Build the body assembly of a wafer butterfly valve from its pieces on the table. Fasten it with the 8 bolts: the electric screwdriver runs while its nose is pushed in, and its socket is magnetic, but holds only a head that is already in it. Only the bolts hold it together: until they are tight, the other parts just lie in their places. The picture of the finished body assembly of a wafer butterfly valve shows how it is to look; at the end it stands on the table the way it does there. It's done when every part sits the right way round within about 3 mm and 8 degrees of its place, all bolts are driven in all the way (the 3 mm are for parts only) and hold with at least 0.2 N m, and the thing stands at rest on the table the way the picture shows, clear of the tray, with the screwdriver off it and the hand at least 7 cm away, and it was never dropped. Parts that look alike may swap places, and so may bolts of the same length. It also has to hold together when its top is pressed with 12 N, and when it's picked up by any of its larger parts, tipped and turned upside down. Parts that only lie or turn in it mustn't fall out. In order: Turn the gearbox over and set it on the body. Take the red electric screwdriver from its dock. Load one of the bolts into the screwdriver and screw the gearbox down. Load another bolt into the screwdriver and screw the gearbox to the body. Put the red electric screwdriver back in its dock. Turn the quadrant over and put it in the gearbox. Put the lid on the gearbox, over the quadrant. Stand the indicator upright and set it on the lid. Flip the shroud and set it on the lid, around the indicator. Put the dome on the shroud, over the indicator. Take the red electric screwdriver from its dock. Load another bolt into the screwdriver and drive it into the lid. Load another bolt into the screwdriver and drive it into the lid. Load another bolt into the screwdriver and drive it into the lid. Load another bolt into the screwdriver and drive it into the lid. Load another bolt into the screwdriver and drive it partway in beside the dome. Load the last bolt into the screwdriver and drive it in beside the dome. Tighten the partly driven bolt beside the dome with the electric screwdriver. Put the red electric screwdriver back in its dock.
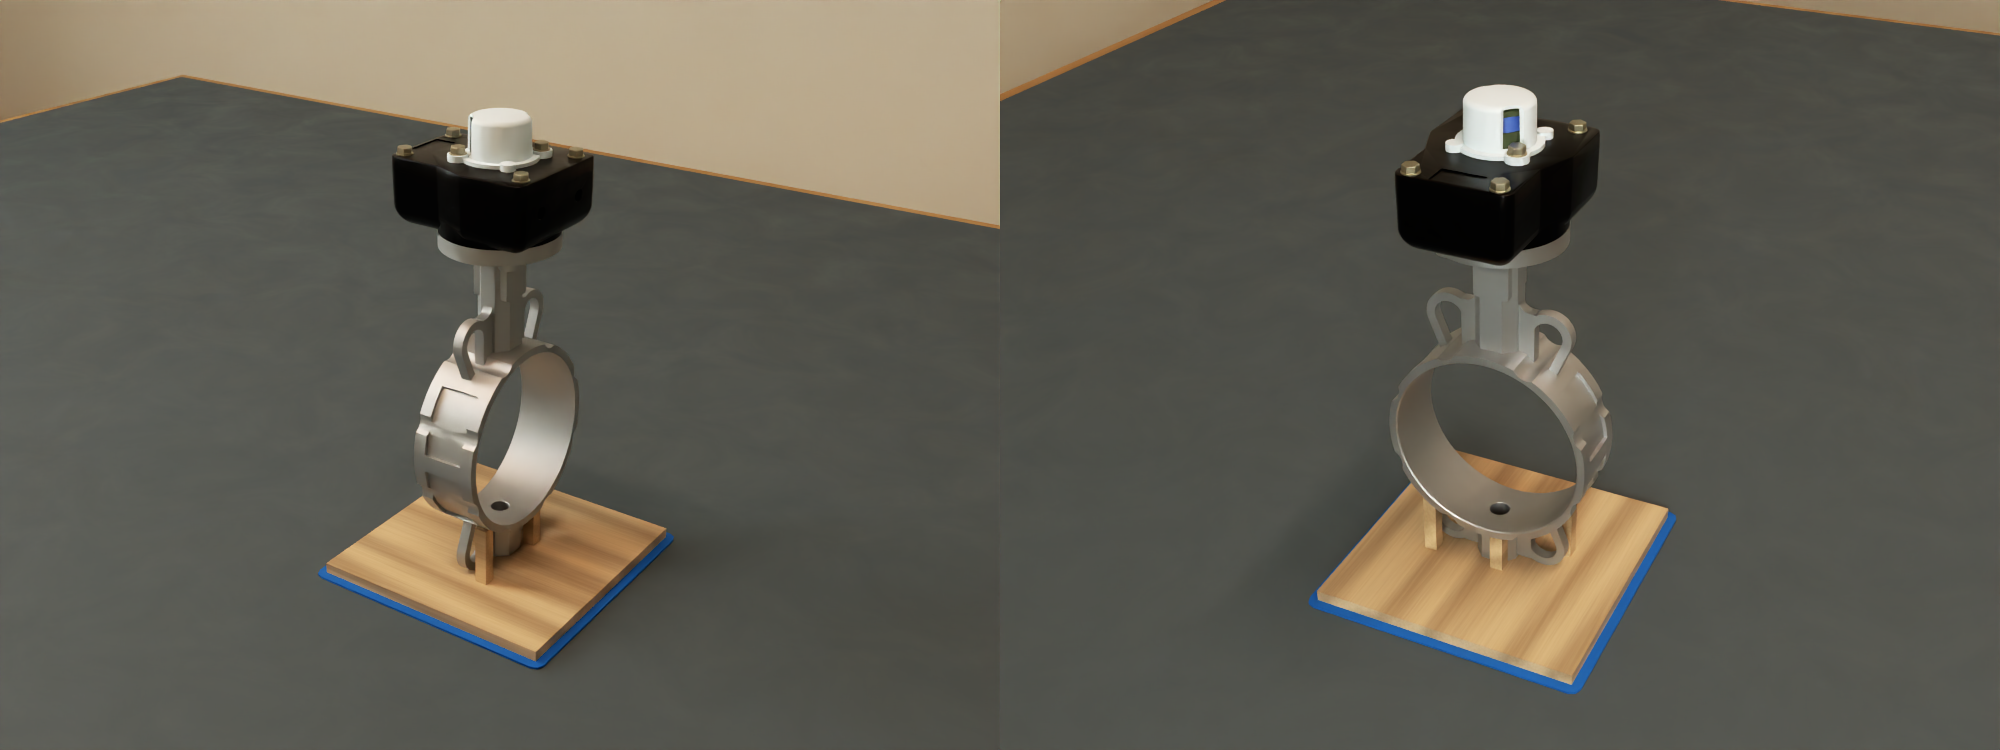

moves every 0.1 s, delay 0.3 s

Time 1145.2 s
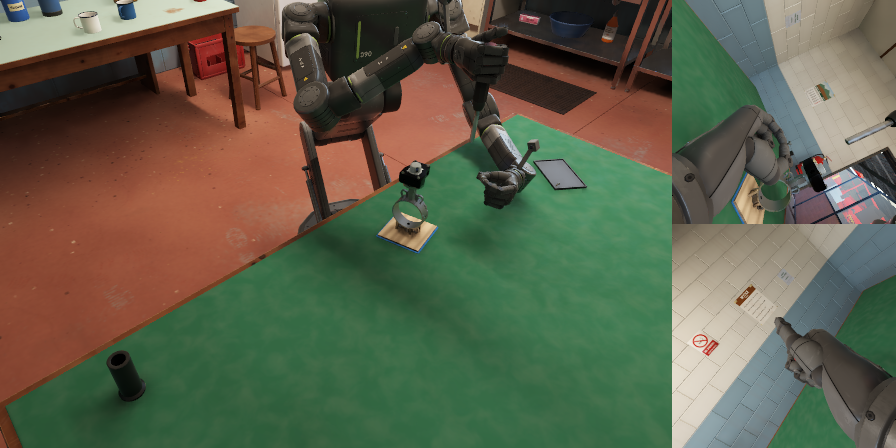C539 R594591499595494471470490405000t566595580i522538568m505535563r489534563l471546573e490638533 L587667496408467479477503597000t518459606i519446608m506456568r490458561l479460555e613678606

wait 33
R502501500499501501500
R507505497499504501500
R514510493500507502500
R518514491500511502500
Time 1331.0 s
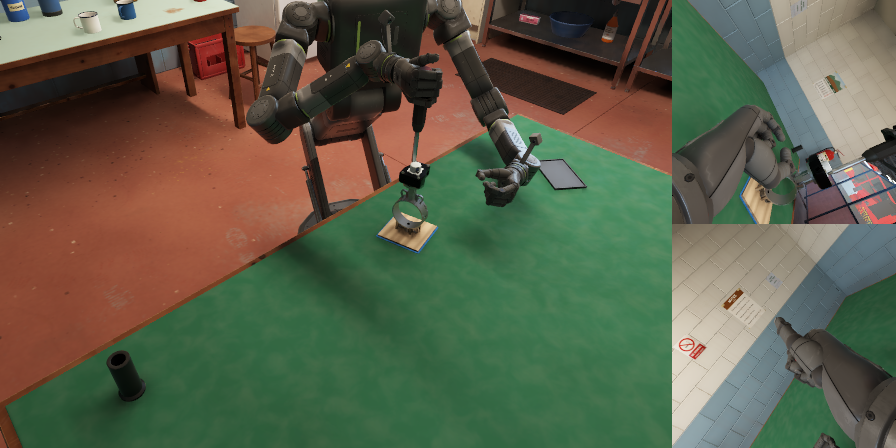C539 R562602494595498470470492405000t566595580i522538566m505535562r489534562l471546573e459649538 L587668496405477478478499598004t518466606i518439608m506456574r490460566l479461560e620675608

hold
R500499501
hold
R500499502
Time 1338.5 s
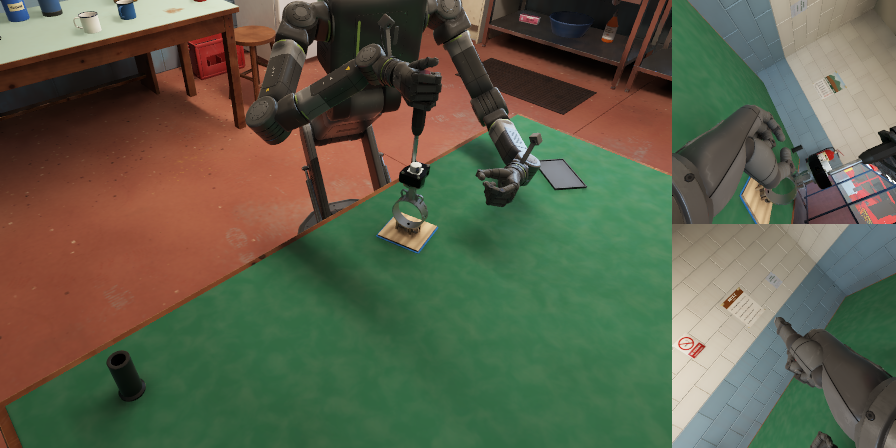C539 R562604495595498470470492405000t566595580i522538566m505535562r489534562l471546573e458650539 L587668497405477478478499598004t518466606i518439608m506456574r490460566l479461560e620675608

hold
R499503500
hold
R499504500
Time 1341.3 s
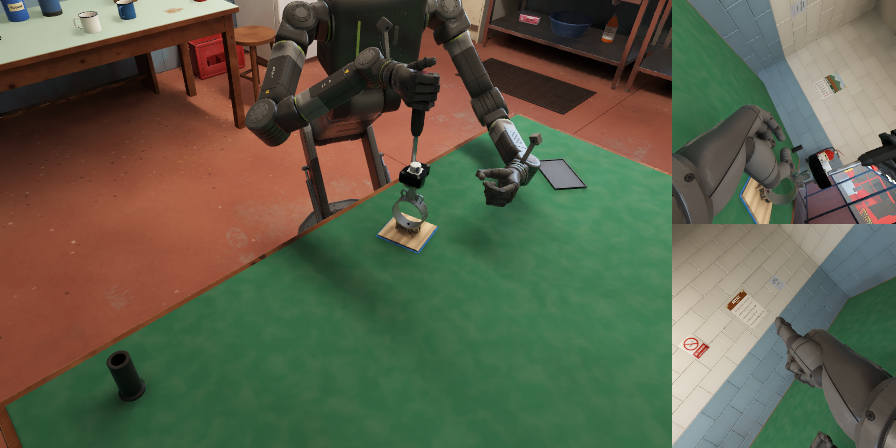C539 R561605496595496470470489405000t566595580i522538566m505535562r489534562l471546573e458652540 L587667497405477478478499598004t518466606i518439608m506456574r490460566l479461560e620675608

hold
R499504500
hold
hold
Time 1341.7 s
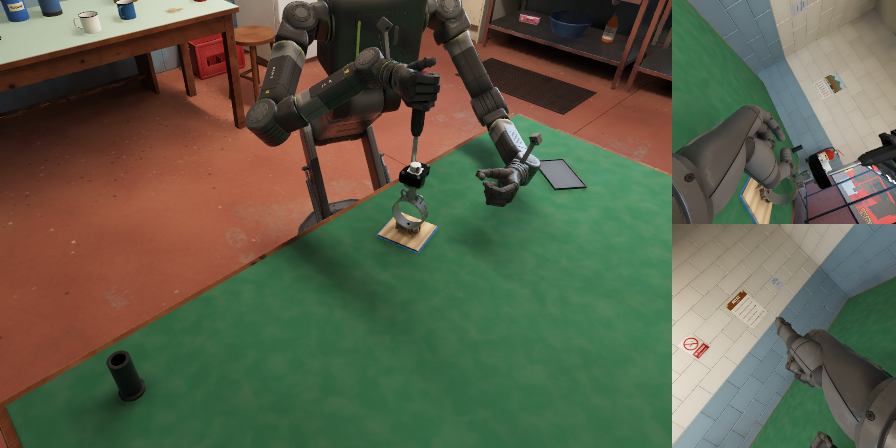C539 R561605496595496470470489405000t566595580i522538566m505535562r489534562l471546573e458652540 L587668497405477478478499598004t518466606i518439608m506456574r490460566l479461560e620675608

R500503500
hold
hold
Rm500503496
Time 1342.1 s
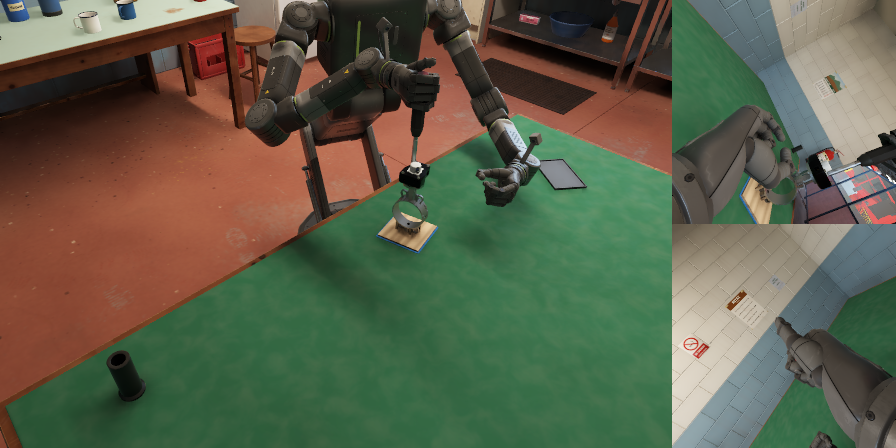C539 R561605496595496470470489405000t566595580i522538566m505535562r489534562l471546573e458653540 L587667497405477478478499598004t518466606i518439608m506456574r490460566l479461560e620675608

hold
hold
hold
hold
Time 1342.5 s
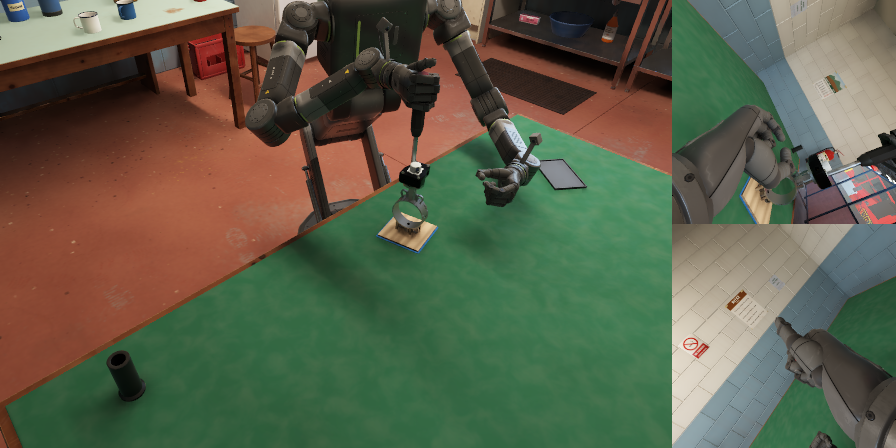C539 R561605496595496470470489405000t566595580i522538566m505534562r489534562l471546573e458653540 L587667497405477478478499598004t518466606i518439608m506456574r490460566l479461560e620675608

hold
Rm500503496r500502497
R499502501
R500500501500500500500
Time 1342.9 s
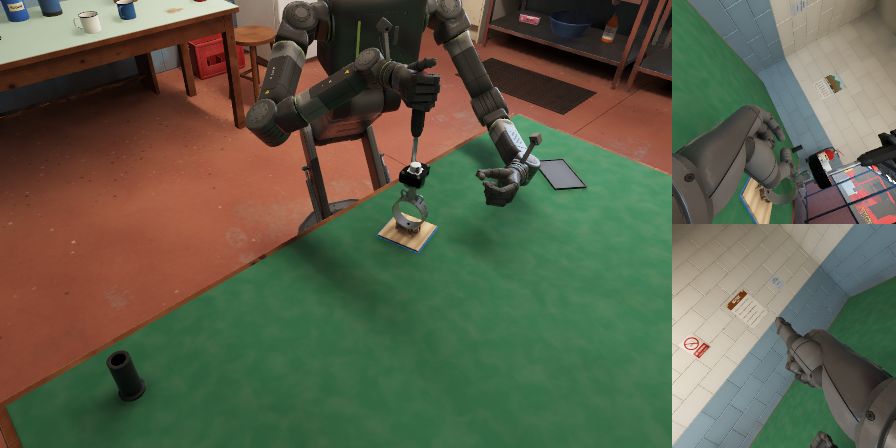C539 R561605496596496471471489405000t566595580i522538566m505534561r489534562l471546573e458653540 L587667497405477478478499598004t518466606i518439608m506456574r490460566l479461560e620675608

R500499500
R499498500
R499500500
R499502501
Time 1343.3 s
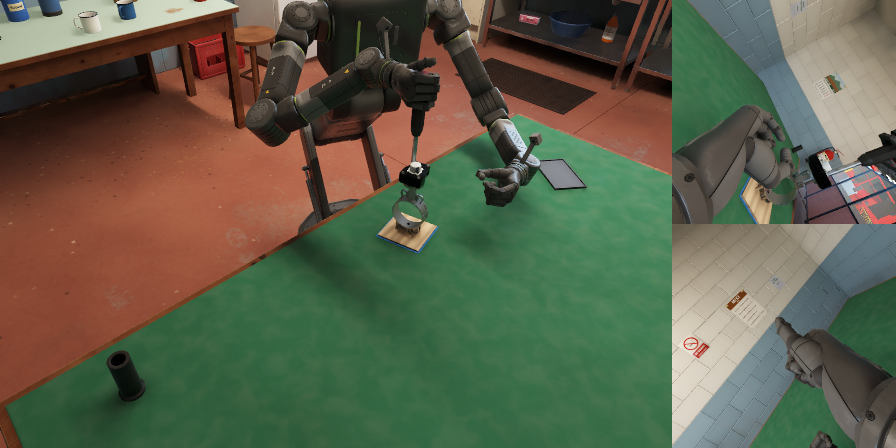C539 R561605497595496470470489405000t566595580i522538566m505534561r489534562l471546573e458652540 L587668497405477478478499598004t518466606i518439608m506456574r490460566l479461560e620675608

R499503501
R500504501
R500504500
hold
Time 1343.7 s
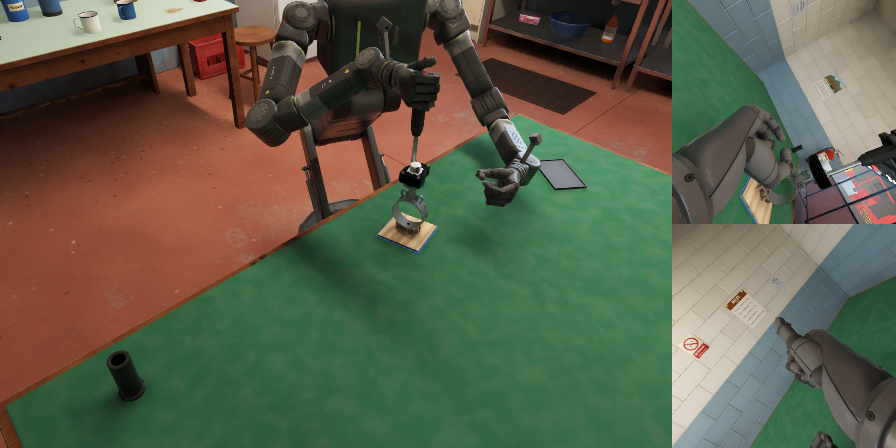C539 R561605496595496470470489405000t566595580i522538566m505534561r489534562l471546573e458652540 L587667497405477478478499598004t518466606i518439608m506456574r490460566l479461560e620675608

R499502500
R499500500i500502497
R499499501
R499498501
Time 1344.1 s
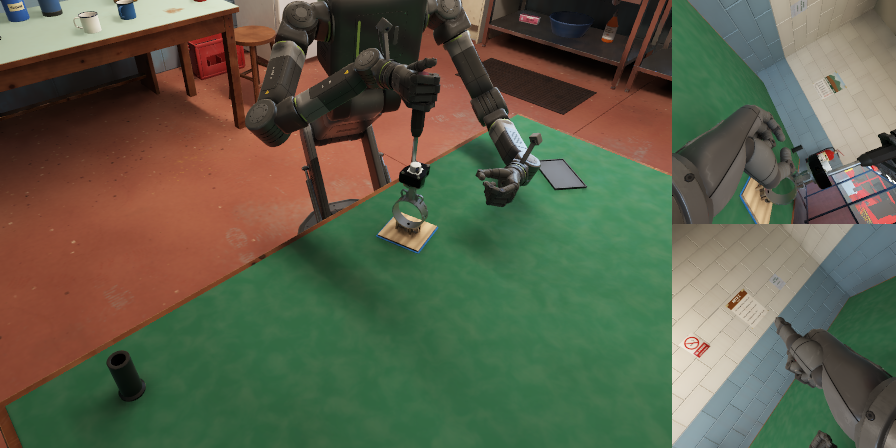C539 R561606496596496471471489405000t566595580i522538566m505534561r489534561l471546573e458653540 L587668497405477478478499598004t518466606i518439608m506456574r490460566l479461560e620675608

R499498501
hold
hold
hold
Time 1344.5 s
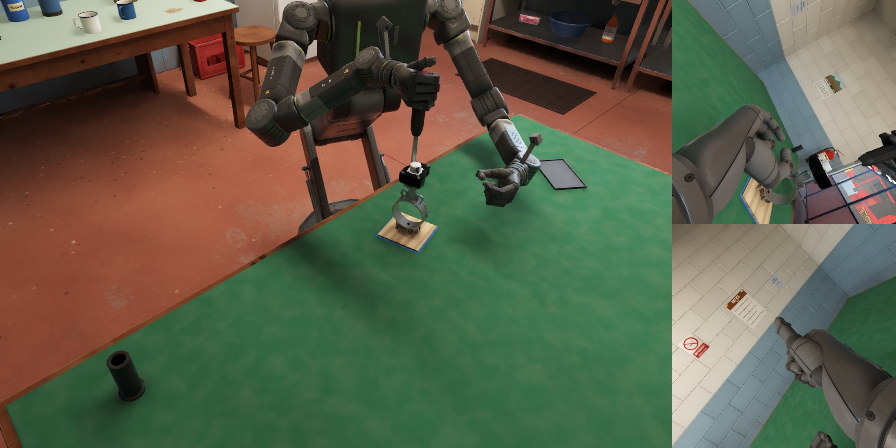C539 R561605496595496470470489405000t566595580i522538566m505534561r489534562l471546573e458652540 L587668497405477478478499598004t518466606i518439608m506456574r490460566l479461560e620675608

hold
hold
R500498501
R499496501
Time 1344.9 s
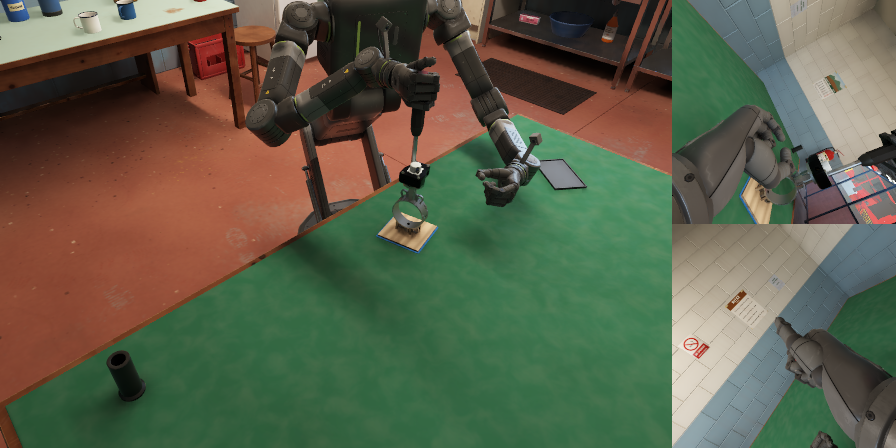C539 R561605496595496470470489405000t566595580i522538566m505534561r489534562l471546573e458653540 L587667497405477478478499598004t518466606i518439608m506456574r490460566l479461560e620675608

R499493501e499494497
R499488502
R500485502
R500486502
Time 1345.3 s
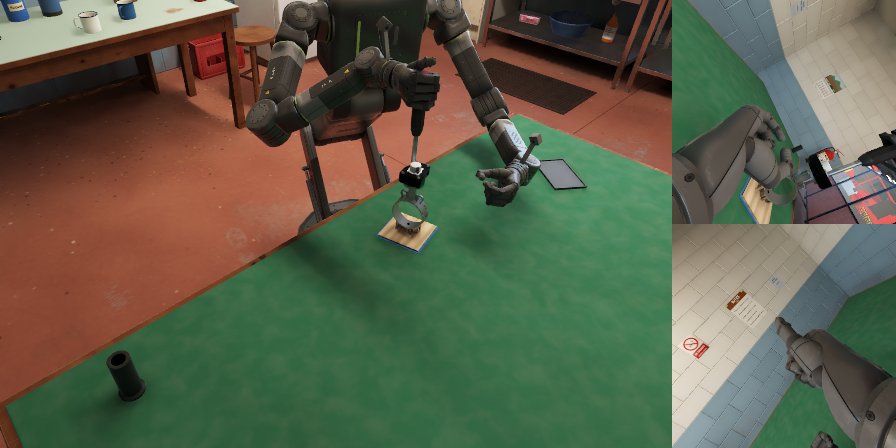C539 R561605496595496470470490405000t566595580i522538566m505534561r489534562l471546573e458653540 L587668496405477478478499598004t518466606i518439608m506456574r490460566l479461560e620675608

R500491501
hold
hold
hold
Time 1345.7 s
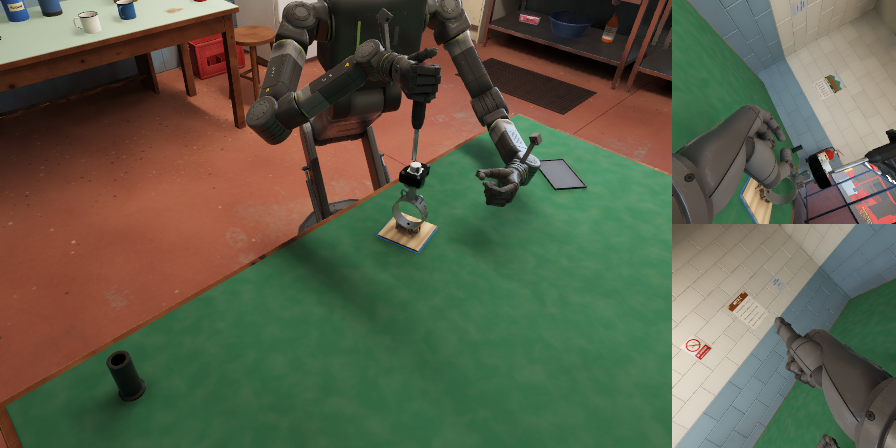C539 R561600496595496470470489405000t566595580i522538566m505534561r489534562l471546573e459650539 L587667497405477478478499598004t518466606i518439608m506456574r490460566l479461560e620675608

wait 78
R500495501
R500488500
R501483494501500501500e503485492
R504485481503500501500
R505492472505500502500
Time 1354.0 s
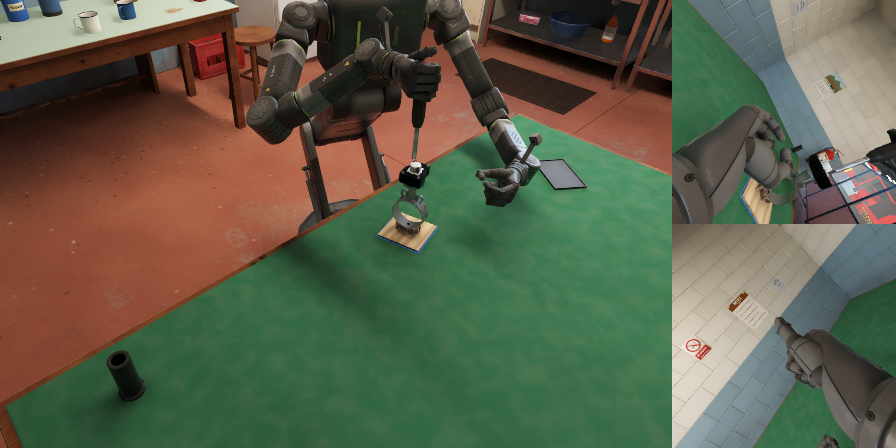C539 R561599496595496470470489405000t566595580i522538566m505534561r489534562l471546573e459649538 L587668496405477478478499598004t518466606i518439608m506456574r490460566l479461560e620675608

R505504475e503493497
R503511484503500501500
R501512493
R500508499
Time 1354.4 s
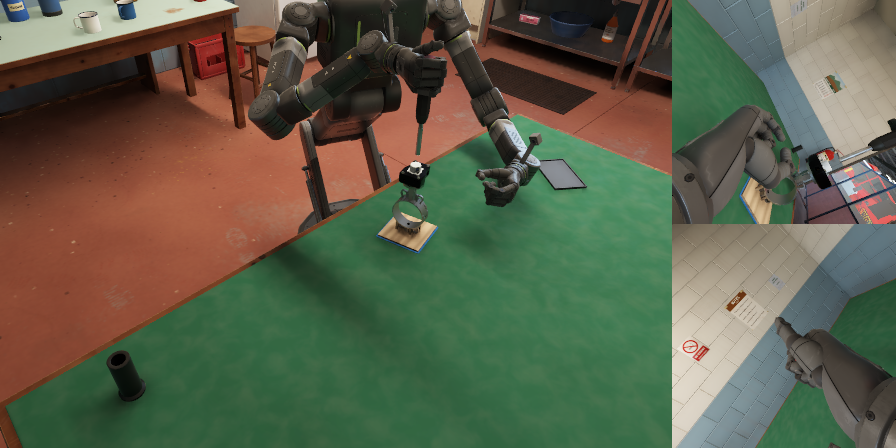C539 R563595490596498470470493405000t566595580i522538566m505534561r489534562l471546573e462644535 L587668497405477478478499598004t518466606i518439608m506456574r490460566l479461560e620675608

R500505501
R500503502
hold
hold
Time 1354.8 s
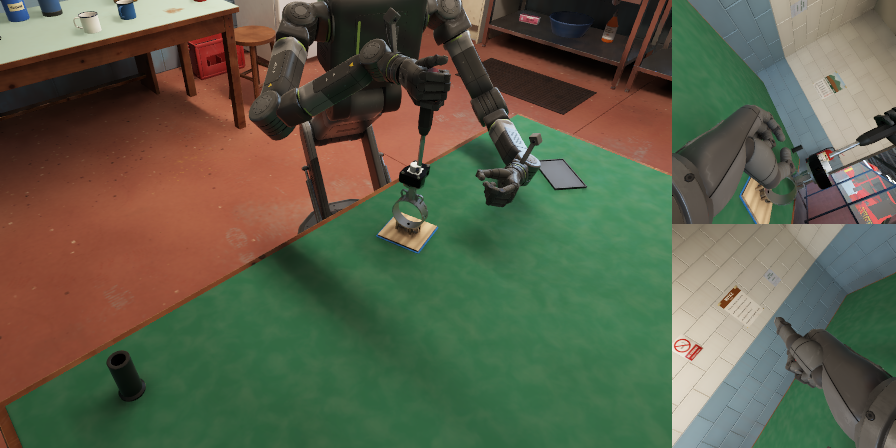C539 R564599485596499471471495405000t566595580i522538566m505534561r489534562l471546573e462645536 L587668496405477478478499598004t518466606i518439608m506456574r490460566l479461560e620675608

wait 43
R499499501
hold
R499500501
R500501501
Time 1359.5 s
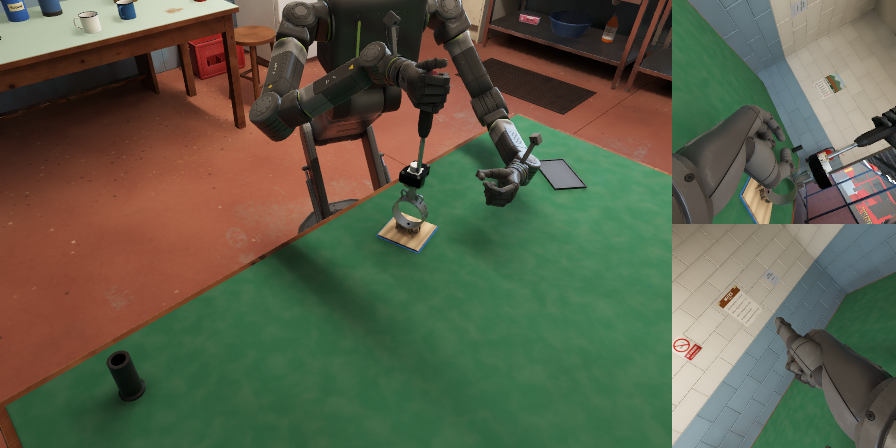C539 R564601485596499470470495405000t566595580i522538566m505534561r489534562l471546573e461646536 L587668496405477478478499598004t518466606i518439608m506456574r490460566l479461560e620675608

R500503502
R500503502
R499503502
R499502502
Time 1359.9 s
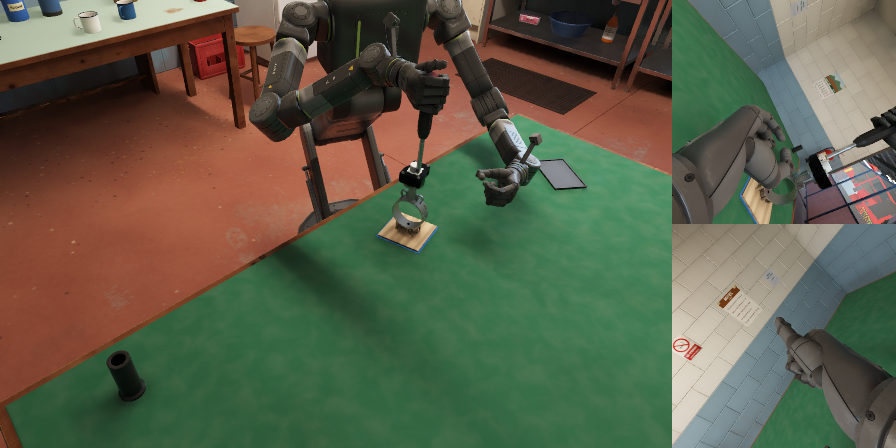C539 R564601485596499470470495405000t566595580i522538566m505534561r489534562l471546573e461646536 L587668496405477478478499598004t518466606i518439608m506456574r490460566l479461560e620675608

R499502501
hold
R500500501
hold
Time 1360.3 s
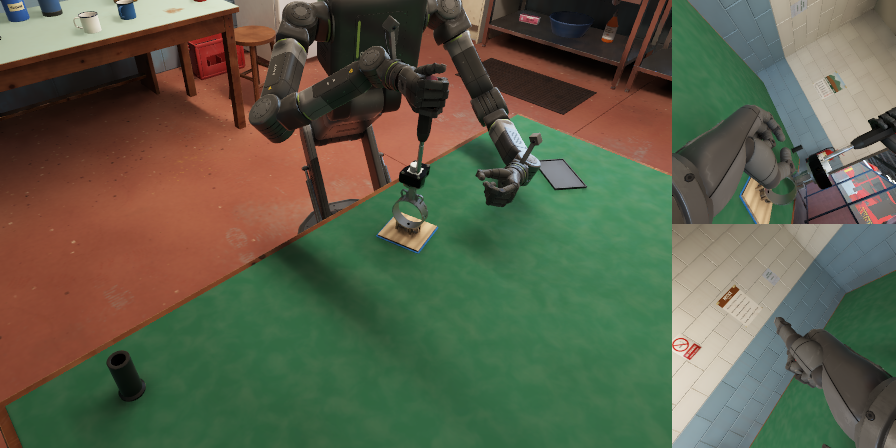C539 R564603485596499470470495405000t566595580i522538566m505534561r489534562l471546573e461648537 L587668496405477478478499598004t518466606i518439608m506456574r490460566l479461560e620675608

hold
R499499501
hold
R500499501
R500499502
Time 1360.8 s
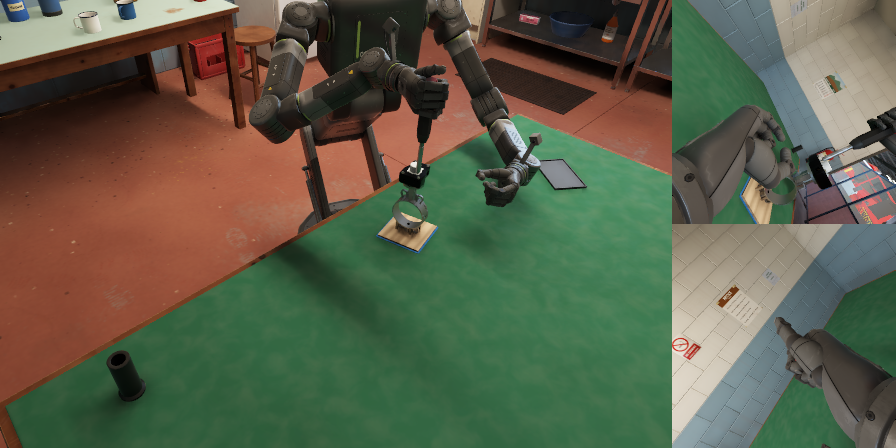C539 R564604485596499470470495405000t566595580i522538566m505534561r489534562l471546573e461648537 L587668496405477478478499598004t518466606i518439608m506456574r490460566l479461560e620675608

hold
R499500502
R499500501
hold
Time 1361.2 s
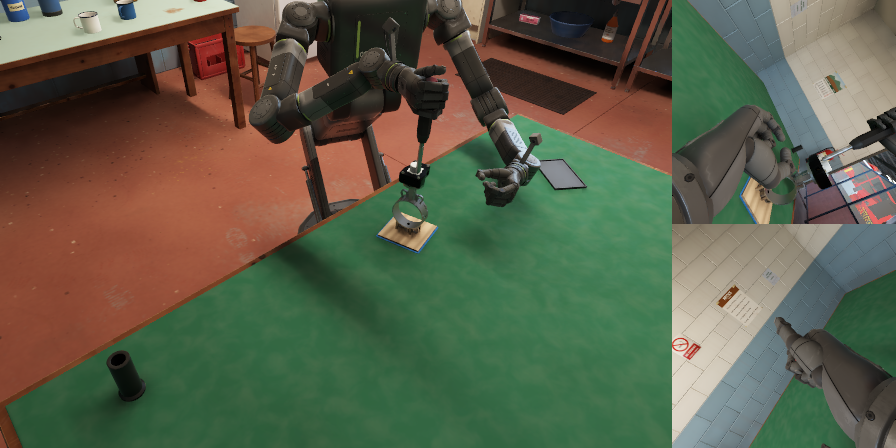C539 R564604485596499470470495405000t566595580i522538566m505534561r489534562l471546573e461648537 L587668496405477478478499598004t518466606i518439608m506456574r490460566l479461560e620675608

R499499501
hold
hold
hold
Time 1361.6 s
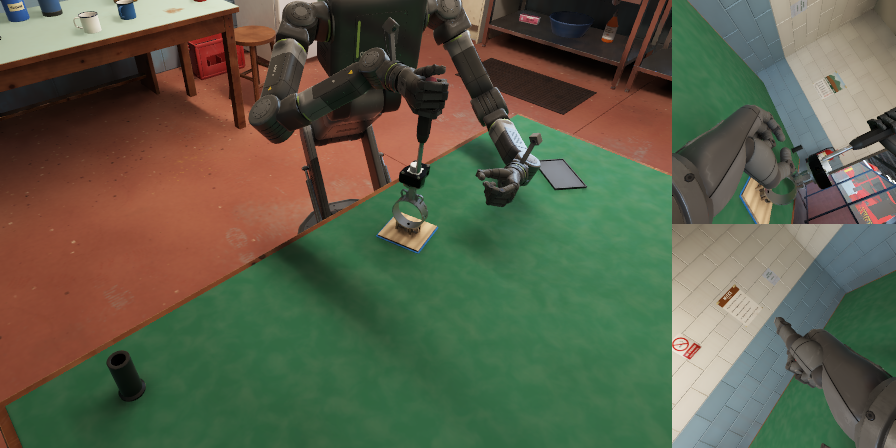C539 R563604485596499471471495405000t566595580i522538566m505534561r489534562l471546573e461648537 L587668497405477478478499598004t518466606i518439608m506456574r490460566l479461560e620674608

hold
hold
R500499501
hold
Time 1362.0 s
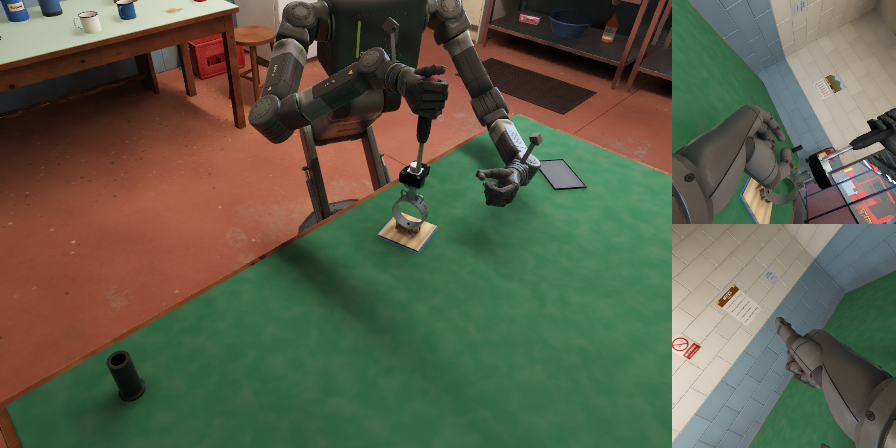C539 R563604485596499470470495405000t566595580i522538566m505534561r489534562l471546573e461648537 L587668496405477478478499598004t518466606i518439608m506456574r490460566l479461560e620674608

hold
hold
R499499501
hold
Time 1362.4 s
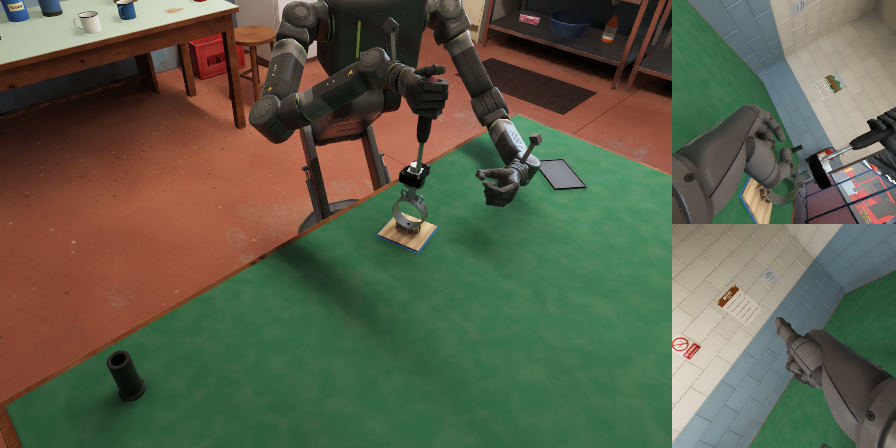C539 R564604485596499470470495405000t566595580i522538566m505534561r489534562l471546573e461648537 L587668497405477478478499598004t518466606i518439608m506456574r490460566l479461560e620674608

hold
hold
hold
hold
